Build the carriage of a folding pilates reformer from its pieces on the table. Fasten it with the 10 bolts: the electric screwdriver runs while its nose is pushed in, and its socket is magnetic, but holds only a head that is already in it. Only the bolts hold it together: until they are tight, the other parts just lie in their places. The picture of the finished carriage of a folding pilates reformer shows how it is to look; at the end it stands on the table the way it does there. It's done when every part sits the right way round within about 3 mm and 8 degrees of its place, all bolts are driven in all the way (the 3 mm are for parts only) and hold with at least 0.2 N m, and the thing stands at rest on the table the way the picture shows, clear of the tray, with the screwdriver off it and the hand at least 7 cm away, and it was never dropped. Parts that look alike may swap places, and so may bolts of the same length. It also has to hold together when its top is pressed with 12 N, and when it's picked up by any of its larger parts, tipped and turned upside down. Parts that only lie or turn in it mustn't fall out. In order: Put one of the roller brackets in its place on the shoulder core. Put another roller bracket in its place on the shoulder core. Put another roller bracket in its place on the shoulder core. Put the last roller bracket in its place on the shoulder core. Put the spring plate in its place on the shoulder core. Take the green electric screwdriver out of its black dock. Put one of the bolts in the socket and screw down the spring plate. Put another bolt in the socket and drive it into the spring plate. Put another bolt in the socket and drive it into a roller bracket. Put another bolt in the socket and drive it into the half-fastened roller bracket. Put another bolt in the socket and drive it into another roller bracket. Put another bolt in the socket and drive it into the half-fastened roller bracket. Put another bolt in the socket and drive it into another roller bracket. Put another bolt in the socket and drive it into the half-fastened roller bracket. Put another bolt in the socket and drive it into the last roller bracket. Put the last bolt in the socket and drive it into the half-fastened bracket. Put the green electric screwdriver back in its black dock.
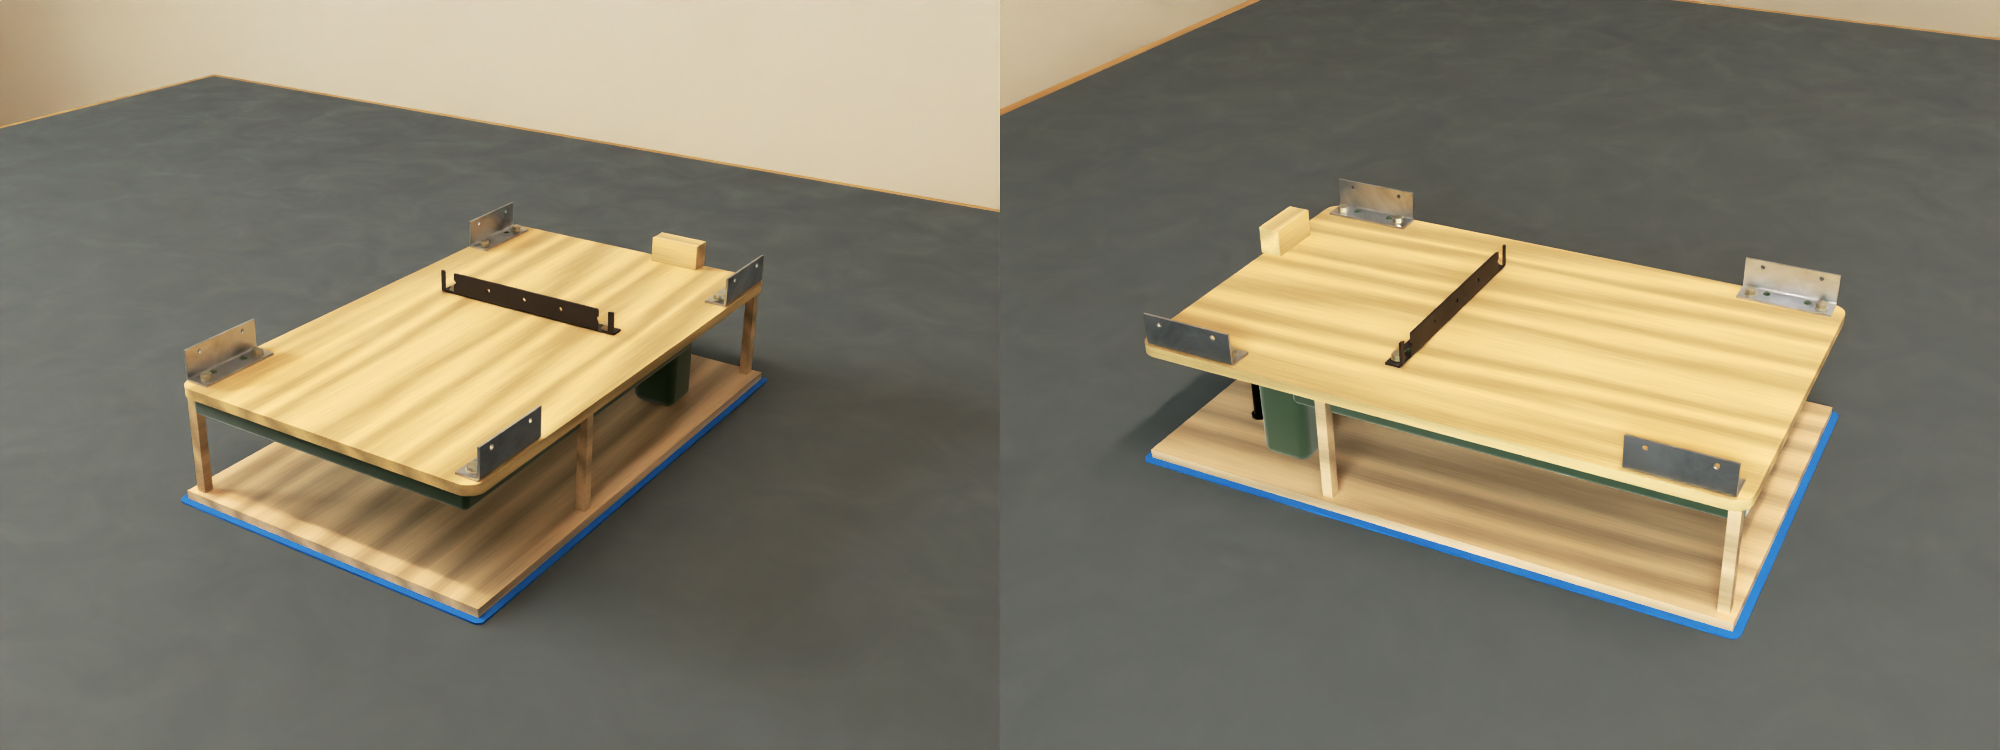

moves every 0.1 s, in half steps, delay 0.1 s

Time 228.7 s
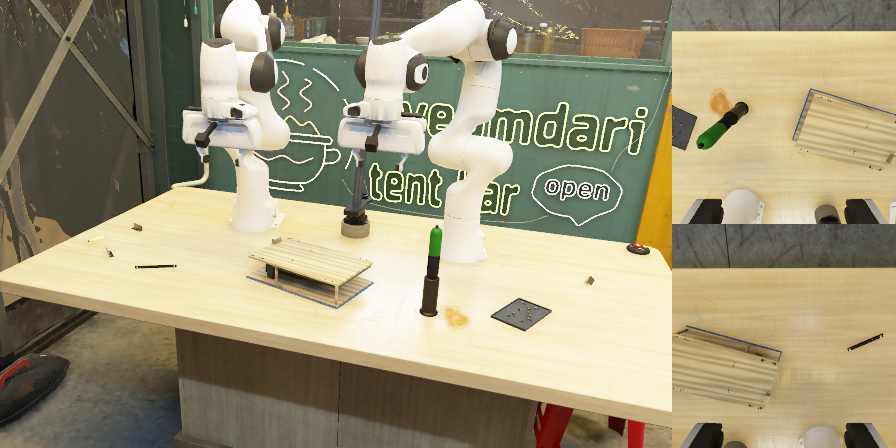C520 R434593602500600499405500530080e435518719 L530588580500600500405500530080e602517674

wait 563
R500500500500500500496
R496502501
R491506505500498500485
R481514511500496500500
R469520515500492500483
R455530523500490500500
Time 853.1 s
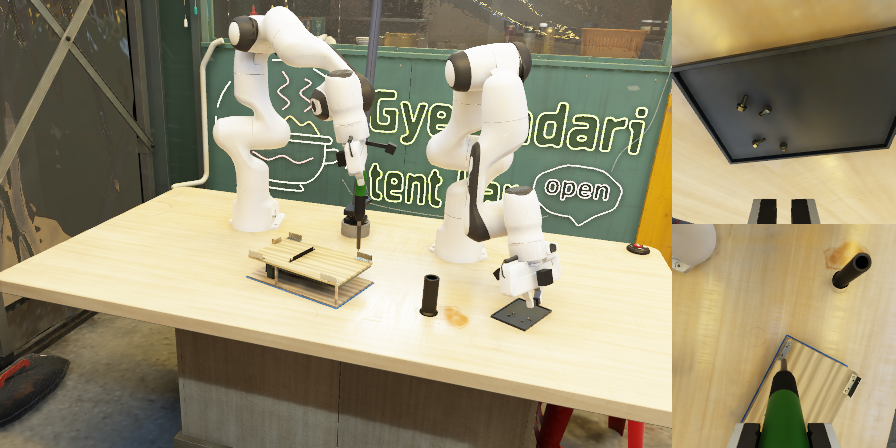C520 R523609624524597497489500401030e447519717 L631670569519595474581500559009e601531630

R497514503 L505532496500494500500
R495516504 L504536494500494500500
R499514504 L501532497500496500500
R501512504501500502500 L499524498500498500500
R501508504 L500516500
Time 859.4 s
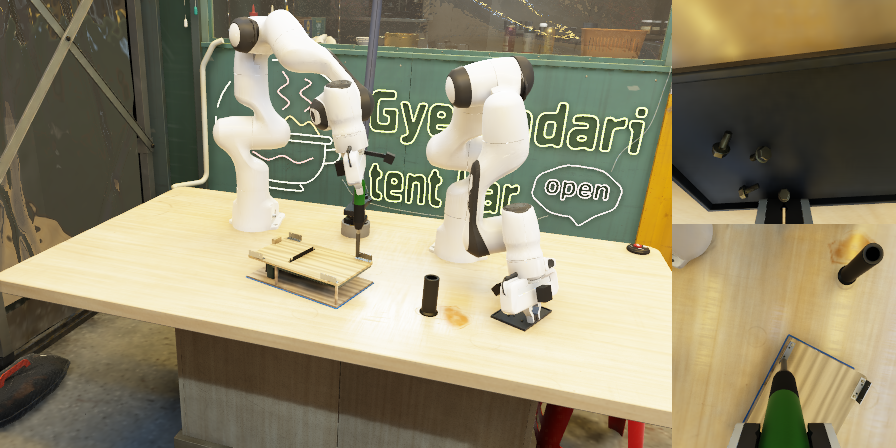C520 R522615625524597497488500401030e447519715 L632680568520595475578499563002e600540620

hold
R499506498
R500508500
hold
R500508500
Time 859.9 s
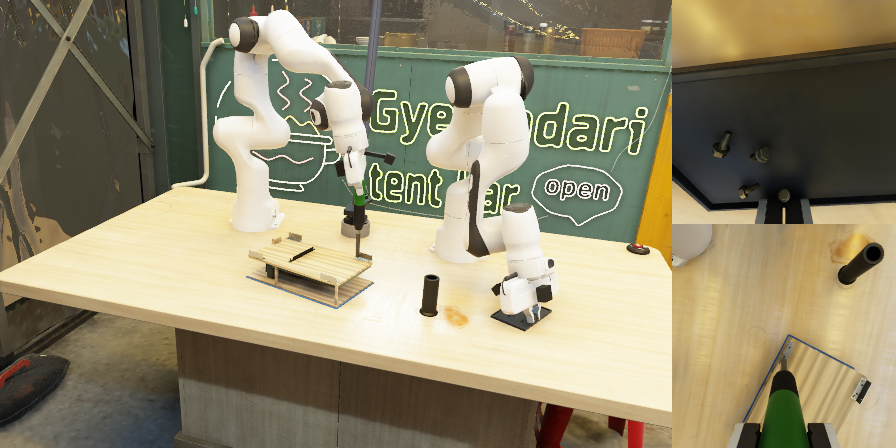C520 R522616625524597497489500401030e447519715 L632680568520595475578499563002e600540620

R500510500
hold
hold
hold
hold
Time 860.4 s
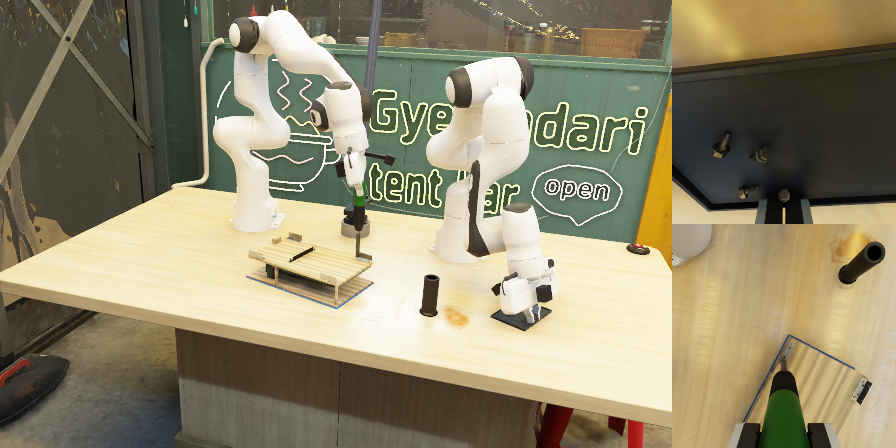C520 R523616625524597497489500401030e447519714 L632680568520595475578499563002e600540620

hold
hold
R500508500
hold
R500508500
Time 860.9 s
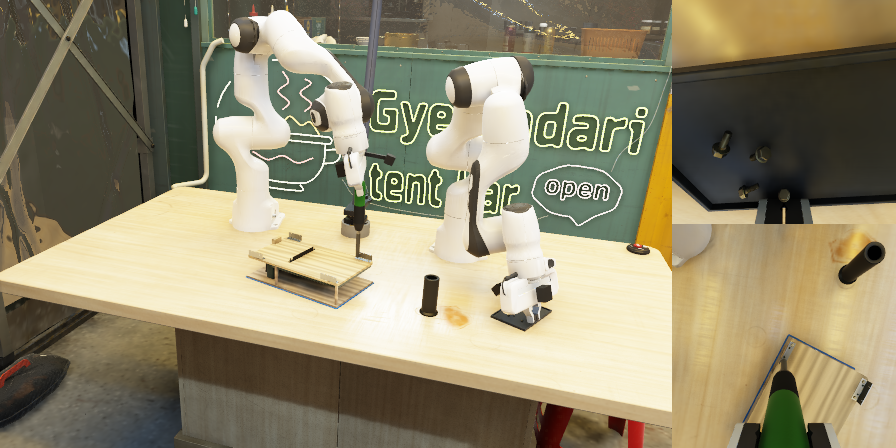C520 R523616625524597497489500401030e447519714 L632680568520595475578499563002e600540620

R500508500
hold
R500508500
hold
R500510500
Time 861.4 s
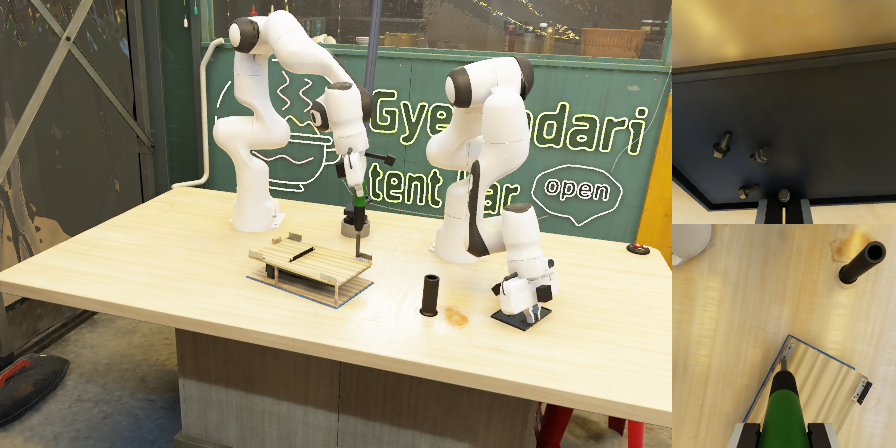C520 R523617625524597497489500401030e447520714 L632680568520595475578499563002e600540620

hold
hold
hold
R498508501
hold
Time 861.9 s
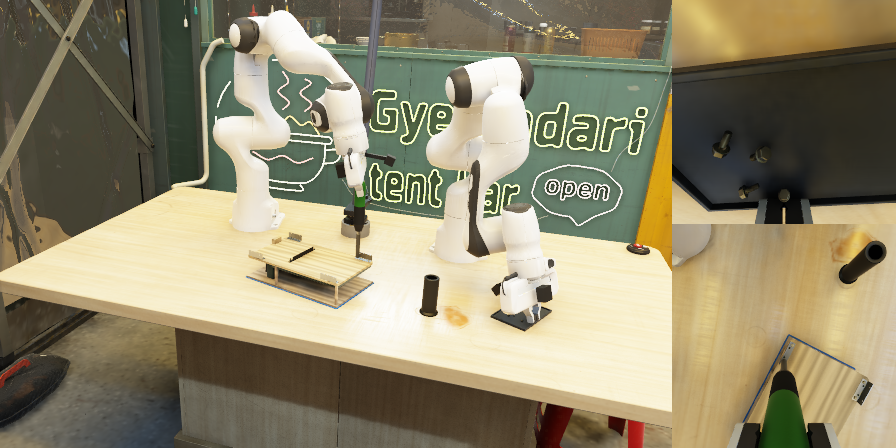C520 R523617625524597497489500401030e447520714 L632680568520595475578499563002e600540620

hold
R500508500
hold
R499508498
hold
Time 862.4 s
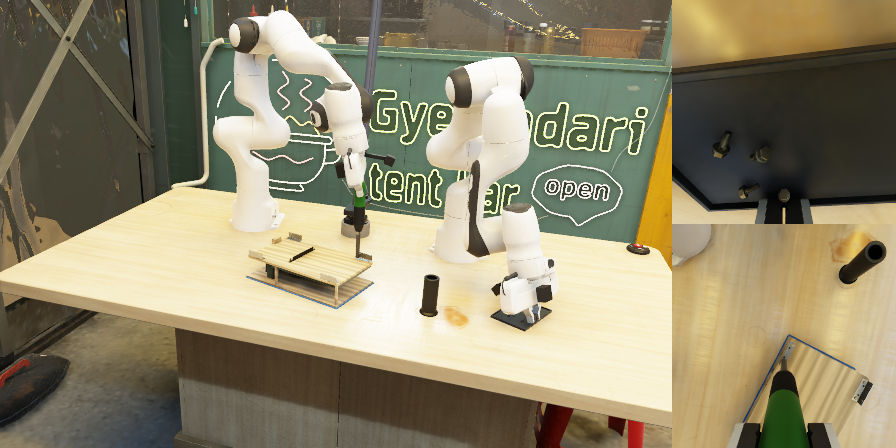C520 R523617625524597497489500401030e447520714 L632680568520595475578499563002e600540620

hold
R500510500
hold
hold
hold
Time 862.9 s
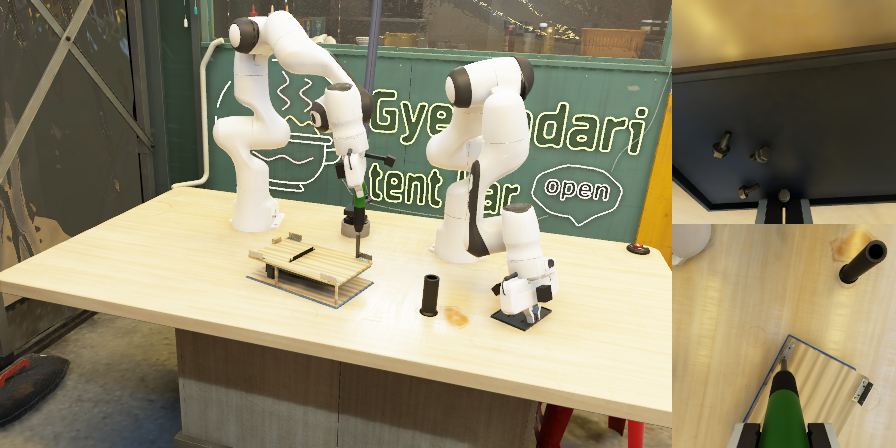C520 R523617625524597497489500401030e448520713 L632680568520595475578499563002e600540620

hold
hold
hold
hold
hold
